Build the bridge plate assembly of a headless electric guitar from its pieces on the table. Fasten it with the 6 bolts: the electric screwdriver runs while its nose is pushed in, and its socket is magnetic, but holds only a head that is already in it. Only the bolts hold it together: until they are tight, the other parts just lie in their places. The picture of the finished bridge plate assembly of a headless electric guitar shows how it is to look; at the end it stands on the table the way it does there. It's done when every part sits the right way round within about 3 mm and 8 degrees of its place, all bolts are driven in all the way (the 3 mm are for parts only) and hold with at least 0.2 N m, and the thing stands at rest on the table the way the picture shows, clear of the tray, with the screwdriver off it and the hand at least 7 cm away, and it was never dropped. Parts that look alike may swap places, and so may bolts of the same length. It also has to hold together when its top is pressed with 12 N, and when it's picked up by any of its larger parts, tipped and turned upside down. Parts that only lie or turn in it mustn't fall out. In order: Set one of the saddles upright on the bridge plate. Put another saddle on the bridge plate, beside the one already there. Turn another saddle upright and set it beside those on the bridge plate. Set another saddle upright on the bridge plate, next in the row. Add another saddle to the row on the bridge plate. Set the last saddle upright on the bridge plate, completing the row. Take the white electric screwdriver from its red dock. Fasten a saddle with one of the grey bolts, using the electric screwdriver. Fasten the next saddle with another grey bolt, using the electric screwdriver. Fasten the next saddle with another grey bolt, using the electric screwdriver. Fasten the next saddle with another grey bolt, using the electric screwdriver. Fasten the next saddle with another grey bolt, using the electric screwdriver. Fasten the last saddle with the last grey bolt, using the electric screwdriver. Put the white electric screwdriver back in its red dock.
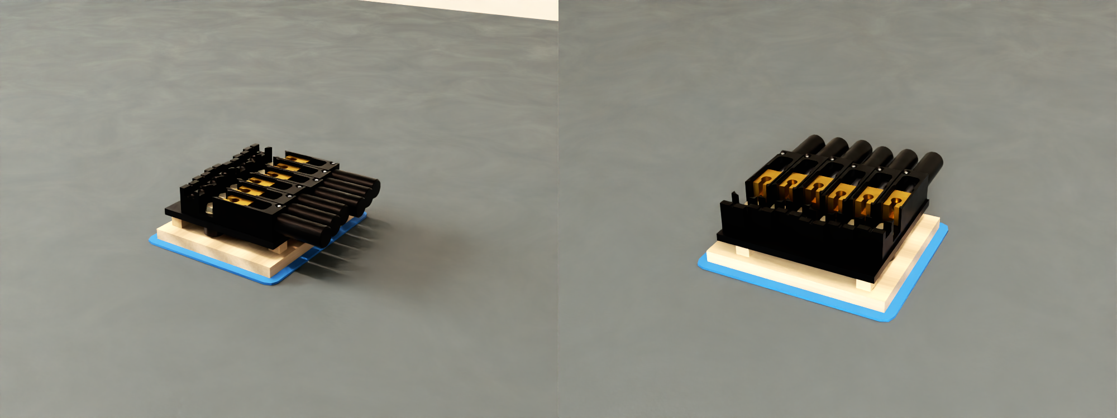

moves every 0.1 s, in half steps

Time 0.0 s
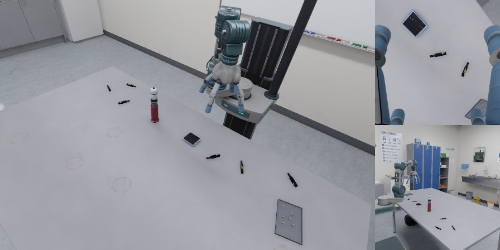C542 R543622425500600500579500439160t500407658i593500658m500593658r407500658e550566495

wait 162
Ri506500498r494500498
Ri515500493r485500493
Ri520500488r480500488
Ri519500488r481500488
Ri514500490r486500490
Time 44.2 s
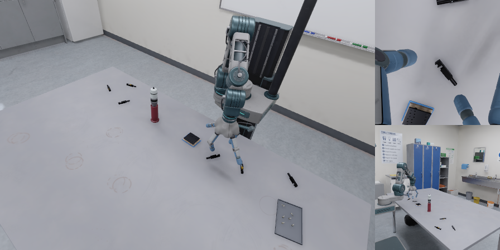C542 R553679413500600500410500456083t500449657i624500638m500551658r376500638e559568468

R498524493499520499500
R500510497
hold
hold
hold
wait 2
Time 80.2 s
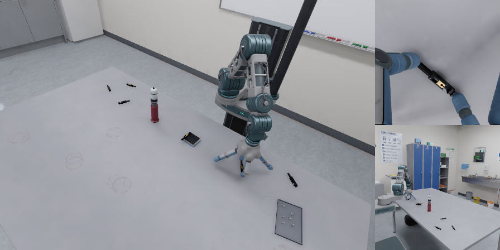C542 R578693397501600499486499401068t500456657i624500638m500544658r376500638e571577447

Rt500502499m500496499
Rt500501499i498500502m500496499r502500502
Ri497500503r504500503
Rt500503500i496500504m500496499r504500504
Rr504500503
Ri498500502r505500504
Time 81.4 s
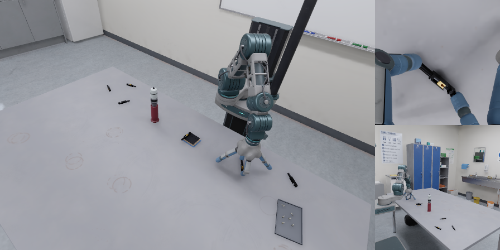C542 R578692397501600499486499401066t500457657i619500643m500543657r385500646e570576448

R500480500
R500478500503500500500
R500476500
R500480500500500500500
R500488500
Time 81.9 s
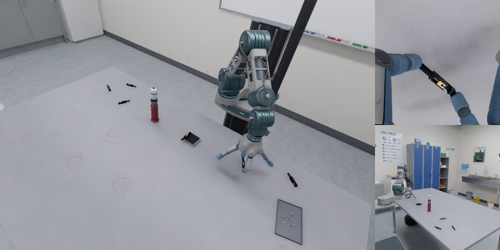C542 R578686397501600500486500401066t500457657i619500643m500543657r385500646e570574451

hold
hold
hold
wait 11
R494498503500506500500
R489498506500516500500
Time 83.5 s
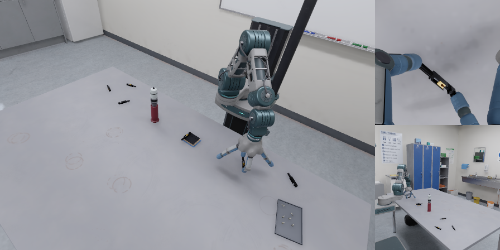C542 R578686398501600500485500401066t500457657i619500643m500543657r385500646e570574451

R479498514500536500500
R467496521500558500500
R454494529500574500500e474490528
R449492532500582500500
R448492533500584500500
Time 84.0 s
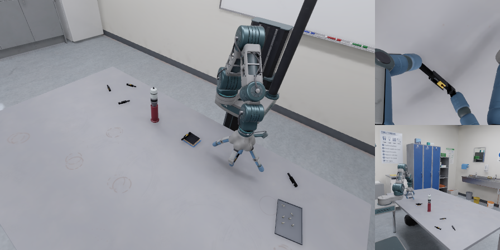C542 R568685403501600500435500424066t500457657i619500643m500543657r385500646e565572457

R450492533500586500500
R450494533501586499500
R449496535501586499500
R448496533501588501500
R448494533501588501500
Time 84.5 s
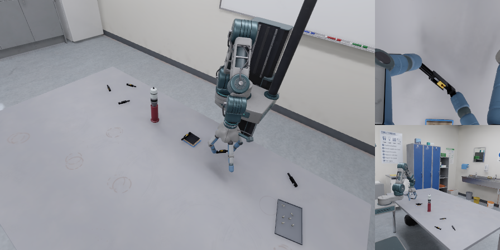C542 R555683412501600500400501495066t500457657i619500643m500543657r385500646e560569465

R448496533501586501500t500503499
R448496533500586500500
R449496532500586500500
R449496532501586501500
R450498533501586501500e484498520
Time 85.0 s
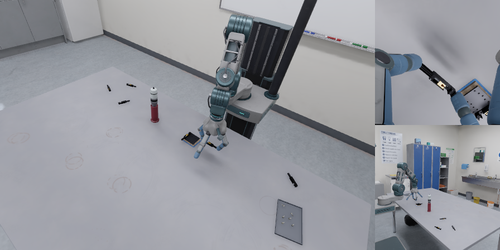C542 R541682421500600500428500569066t500457657i619500643m500543657r385500646e557568470

R450498533500586500500
R446498535500588500500
R448498533500588500500
R450500533501586501500
R450500533501586501500
